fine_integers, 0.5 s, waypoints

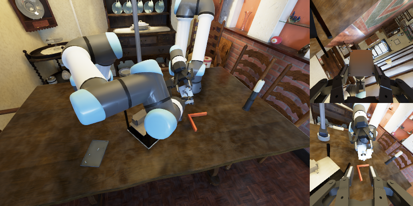R 531 106 1065, -76 50 -43, 33 85 40, 38. L 399 180 1040, 94 -12 -31, 27 82 51, 57. Camera 957 -89 1446, -74 15 -66, 20 98 0
53084,10573,106475,-1235,-20727,-6532,3768,39940,18010,103989,6375,17815,2981,5747

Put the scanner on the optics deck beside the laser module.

47220,15334,103232,-142,-21056,-7386,3768,39932,18008,103998,6376,17806,2984,4754
